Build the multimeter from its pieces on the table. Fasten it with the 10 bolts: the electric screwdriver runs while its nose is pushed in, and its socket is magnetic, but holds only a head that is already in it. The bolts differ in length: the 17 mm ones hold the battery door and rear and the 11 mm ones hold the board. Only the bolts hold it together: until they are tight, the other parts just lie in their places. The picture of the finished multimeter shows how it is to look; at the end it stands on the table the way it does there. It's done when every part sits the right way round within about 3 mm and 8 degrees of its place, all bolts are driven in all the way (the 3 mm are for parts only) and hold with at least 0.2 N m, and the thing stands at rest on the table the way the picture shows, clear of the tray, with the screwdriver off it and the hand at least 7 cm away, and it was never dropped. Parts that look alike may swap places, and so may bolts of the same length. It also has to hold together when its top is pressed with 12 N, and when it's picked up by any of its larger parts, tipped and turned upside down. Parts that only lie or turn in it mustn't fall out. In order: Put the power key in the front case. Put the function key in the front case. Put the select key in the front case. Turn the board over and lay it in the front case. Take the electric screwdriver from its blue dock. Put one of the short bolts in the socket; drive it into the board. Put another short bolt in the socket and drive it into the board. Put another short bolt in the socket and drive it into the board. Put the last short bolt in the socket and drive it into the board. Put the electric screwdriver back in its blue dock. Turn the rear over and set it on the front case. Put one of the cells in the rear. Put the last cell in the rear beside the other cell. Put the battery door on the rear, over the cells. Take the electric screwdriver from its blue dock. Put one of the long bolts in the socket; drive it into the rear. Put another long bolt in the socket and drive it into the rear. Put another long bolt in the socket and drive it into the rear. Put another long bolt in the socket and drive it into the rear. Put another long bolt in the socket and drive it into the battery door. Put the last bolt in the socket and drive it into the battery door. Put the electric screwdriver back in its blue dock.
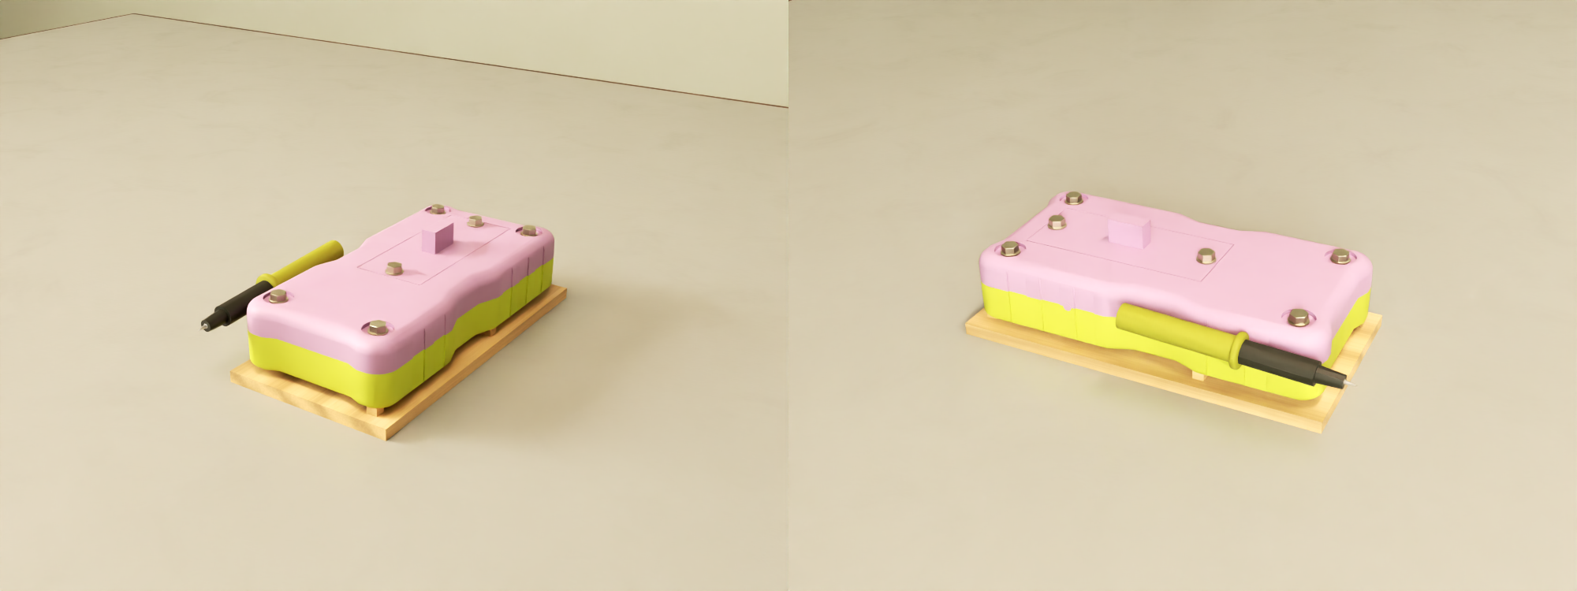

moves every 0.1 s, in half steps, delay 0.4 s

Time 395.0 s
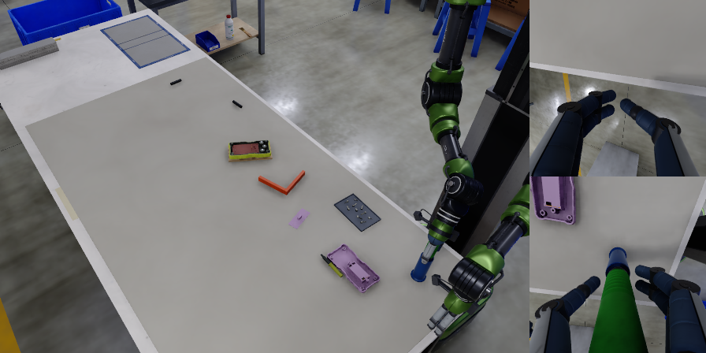C546 R627774439500600500563500578048t500467645i512532646m488532647e641700538 L620780385472594479576535555006t500512645i512489647m488489647e683697443

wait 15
R500500503
R499500502
R499502502
R497504500
R497506500
R497506500
R499504502
R500504503
R500506503
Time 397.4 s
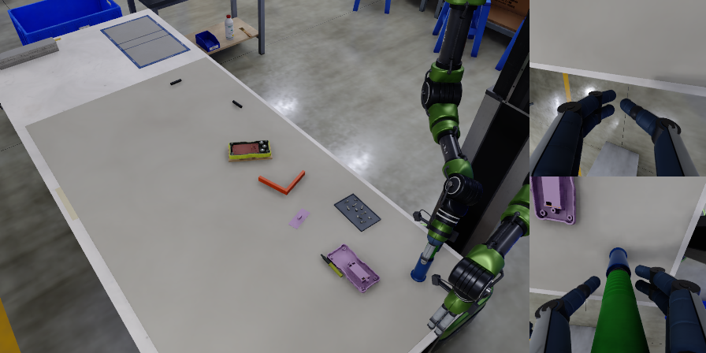C546 R626775439500600500563500578048t500467645i512532646m488532647e640700537 L620780385472594479576535555006t500512645i512489647m488489647e683697443

R499508504
R500498503
hold
hold
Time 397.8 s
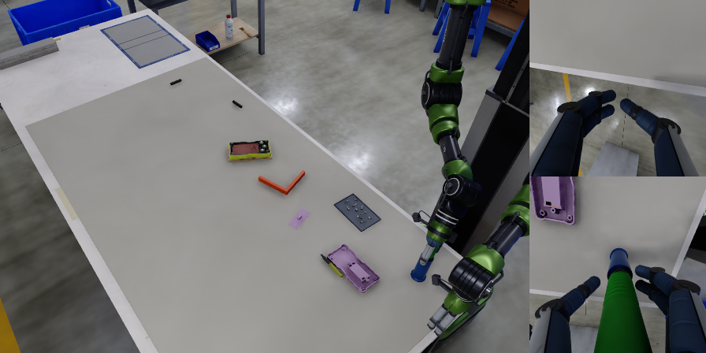C546 R626776439500600500563500578048t500467645i512532646m488532647e640700537 L620780385472594479576535555006t500512645i512489647m488489647e683697443

hold
hold
R500500503
hold
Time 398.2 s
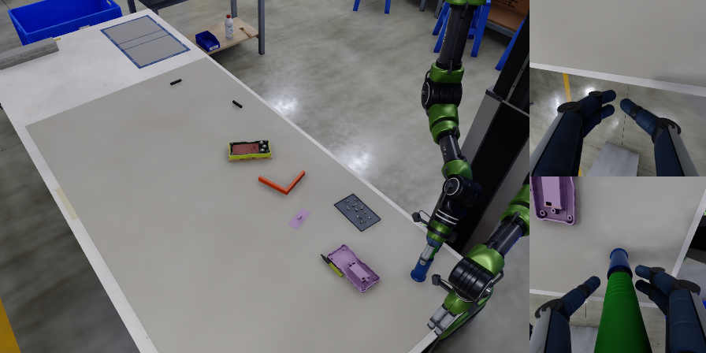C546 R626776439500600500563500578048t500467645i512532646m488532647e640700537 L620780385472594479576535555006t500512645i512489647m488489647e683697443

Rt500505500i500496500m500495500
Rt500512500i500489500m500488500
Rt500512500i500489500m500488500
Rt500512500i500489500m500488500
Rt500504500i500492500m500496500
Rt500501499i500500499m500497499
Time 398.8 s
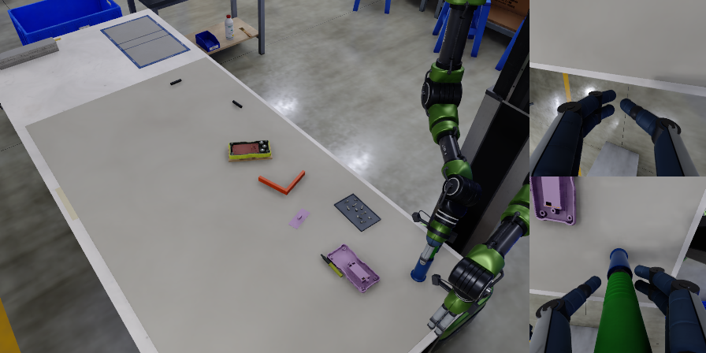C546 R626776439500600500563500578039t500472645i512528646m488527647e640700537 L620780385472594479576535555006t500512645i512489647m488489647e683697443

Rt500507497i500496498m500493497
R499500502t500513494i500492496m500489495
Rt500512495i500492497
Rt500513495i500490497m500487496
hold
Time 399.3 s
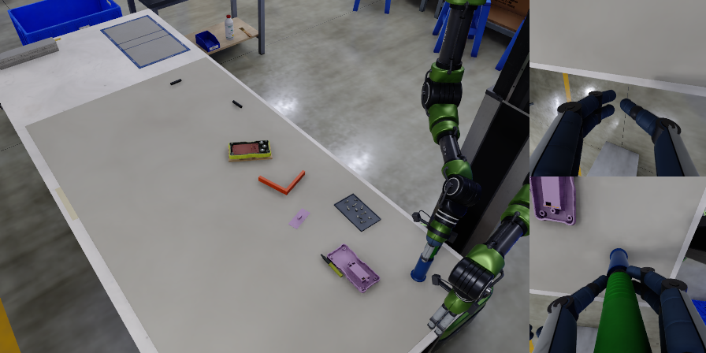C546 R626776439500600500563500578023t500481645i512520646m488521647e640700537 L620780385472594479576535555006t500512645i512489647m488489647e683697443

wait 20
R500492503
R500482503
R502464501499498502500
R503444502
R503426502
R503416505
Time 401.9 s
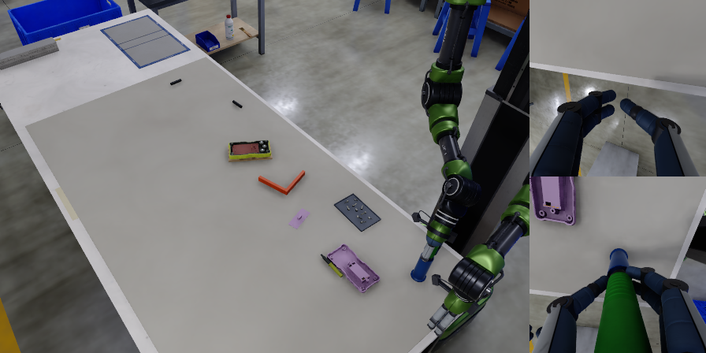C546 R626775439500600500563500578021t500481644i512519646m488520646e640700537 L620780385472594479576535555006t500512645i512489647m488489647e683697443

R503410502
R503408500
R500408497
R498410499
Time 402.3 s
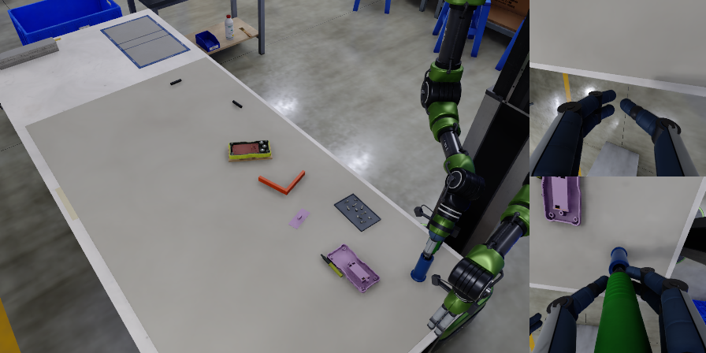C546 R626766439500600499562501578021t500481644i512519646m488520646e641701540 L620780385472594479576535555006t500512645i512489647m488489647e683697443

R499424502
R500444503
R502468501
R502484501
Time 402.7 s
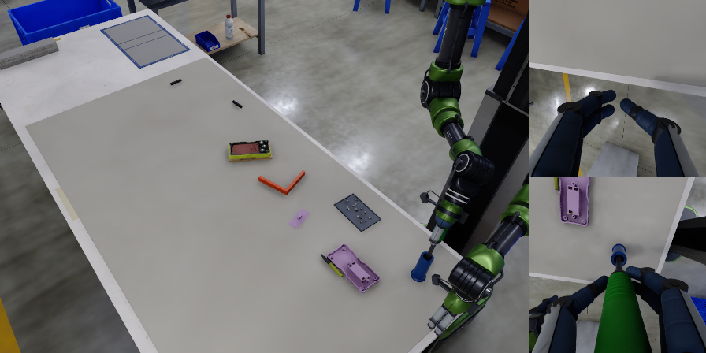C546 R626750439500600499562501579021t500481644i512519646m488520646e641701539 L620780385472594479576535555006t500512645i512489647m488489647e683697443

hold
hold
R500498503
hold
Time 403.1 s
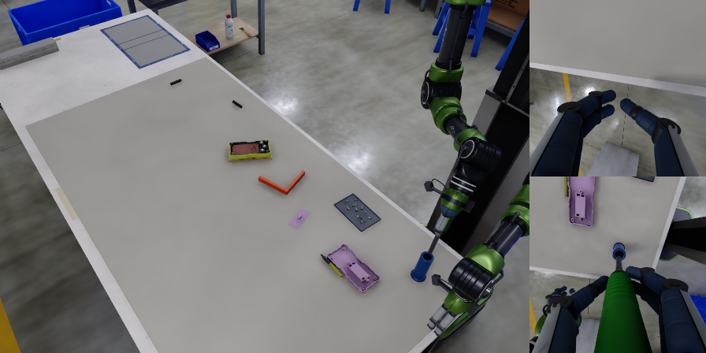C546 R626742439500600499562501579021t500481644i512519646m488520646e640701538 L620780385472594479576535555006t500512645i512489647m488489647e683697443

hold
hold
hold
hold
hold
hold
hold
hold
hold
hold
hold
hold
hold
hold
hold
hold
hold
hold
hold
hold
Rt500512496
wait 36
B500499500
B500494500
B500487501
B500480501
B501474501
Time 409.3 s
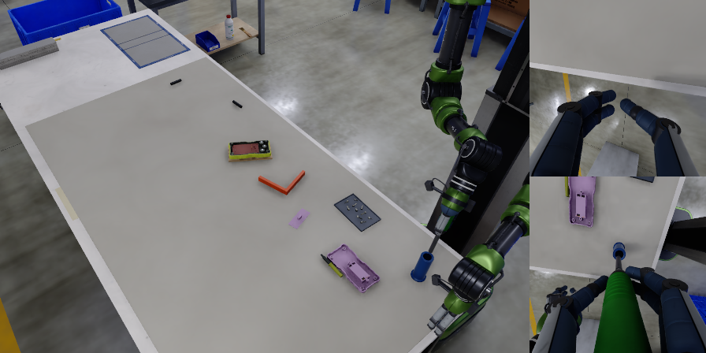C546 R626741439500600500562501579021t500481645i512519646m488520646e640701538 L620780385472594479576535555006t500512645i512489647m488489647e683697443

B501467501
B501461501
B500455502
B501450502
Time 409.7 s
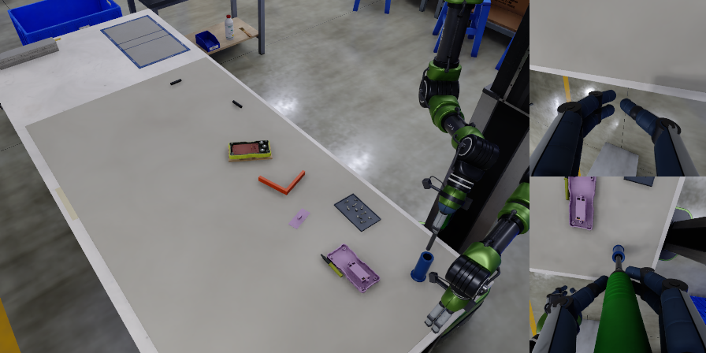C546 R623741443499600500562501579021t500481645i512519646m488520646e636701544 L617780389472594479576535555006t500512645i512489647m488489647e679697449

B501445502
B501440502
B501436502
B501432503
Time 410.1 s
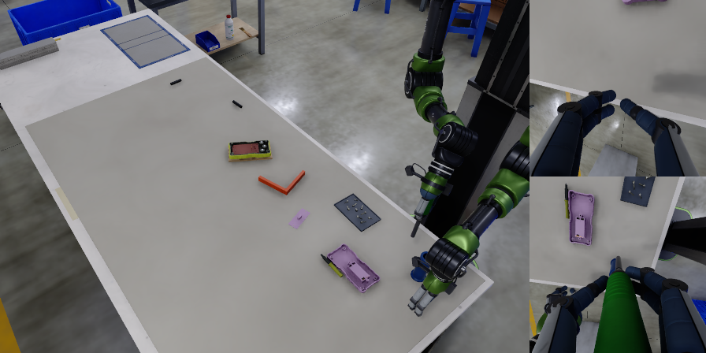C546 R613741457500600500561501579021t500481645i512519646m488520646e625701558 L608780402473594479576535555006t500512645i512489647m488489647e669697464

B501429503
B501427503
B502425502
B502424503
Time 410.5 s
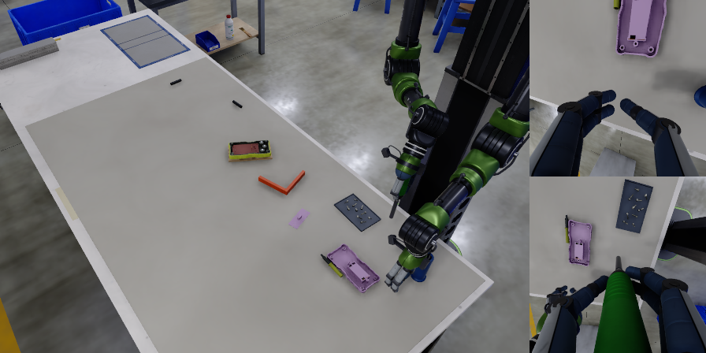C546 R599741477500600500561501579021t500481645i512519646m488520646e610701579 L594780422473594478575535556006t500512645i512489647m488489647e654697484

B502423503
B501423503
B501423503
B501424503
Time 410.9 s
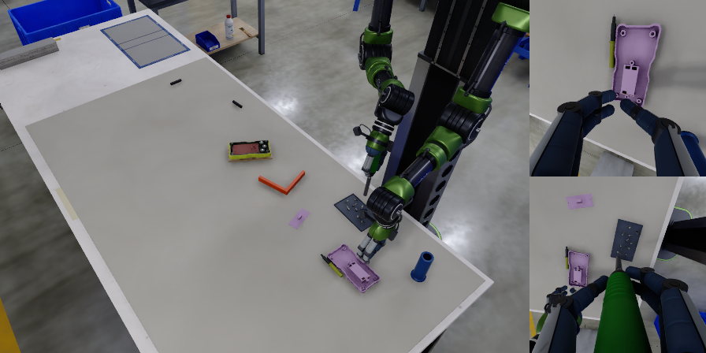C546 R581741501500600500560501580021t500481645i512519646m488520646e591701603 L577780446473594478575535556006t500512645i512489647m488489647e636697509

B501426503
B501429502
B501432502
B502436502
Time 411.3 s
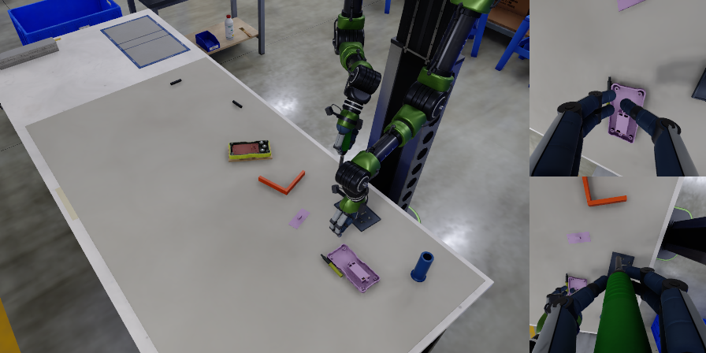C546 R561741529500600499559501580021t500481645i512519646m488520646e572701628 L557780474473594478574535557006t500512645i512489647m488489647e618697534

B502440503
B501444502
B500449502
B501454502
